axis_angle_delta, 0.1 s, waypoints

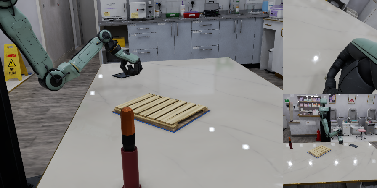R 475 438 55, 2 14 -99, 100 9 4, 0, tips 22 48 128, 25 63 131, 8 53 80, -13 50 71. Base. Camera 870 -999 445, -23 92 -32, 97 22 -5

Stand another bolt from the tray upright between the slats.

position: 2.8 -4.3 0.2; rotation: 0.33 -0.01 -0.94 3.9; thumb: 0.0 0.1 0.0; index: 0.0 -0.2 -0.1; middle: 0.0 -0.1 0.1; ring: 0.0 -0.1 0.1
base: 0.0 0.0 0.0
